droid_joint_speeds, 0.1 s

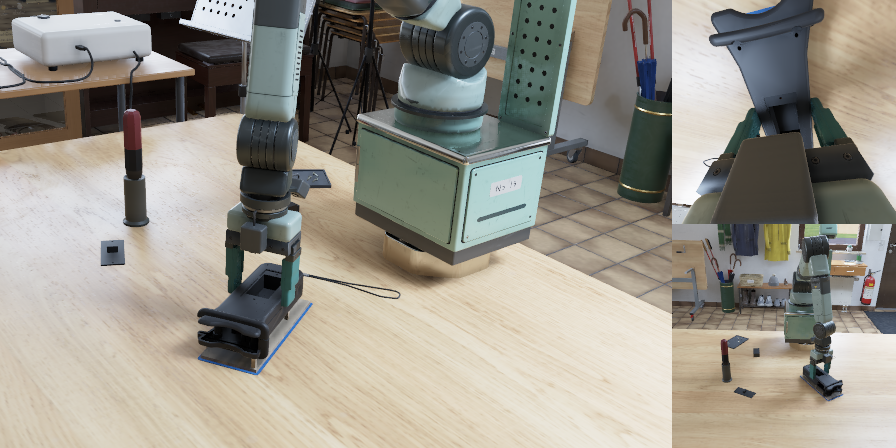R joints -1 49 10 119 -36 13 11, 402 35 822, 2 0 -100, 52 -85 1, 73. Camera 1019 914 1405, -59 -70 -40, -78 63 6

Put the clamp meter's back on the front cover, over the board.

[0.00, 0.00, 0.00, 0.00, 0.00, 0.00, 0.00, 0.09]
